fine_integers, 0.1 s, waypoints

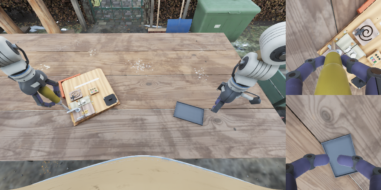R 339 -319 117, -1 0 -100, -77 64 0, 11, tips 0 -14 130, 0 13 131. L 357 376 149, -1 -2 -100, 98 -18 0, 22, tips 0 19 146, 0 -20 146. Base. Head 0 57. Camera 92 1 591, 54 0 -84, 0 -100 0
33884,-31881,11692,13249,-28379,15,1112,0,-1424,13006,0,1348,13056,35708,37629,14924,23987,20077,-337,2185,0,1889,14551,0,-1956,14606,0,0,0,-12,9943

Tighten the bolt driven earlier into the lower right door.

33871,-31859,11705,13151,-28490,1,1076,0,-1425,13007,0,1307,13029,35735,37603,14931,25891,17397,-289,697,0,-1188,12957,0,2432,11807,24,-3,-5,-116,9930
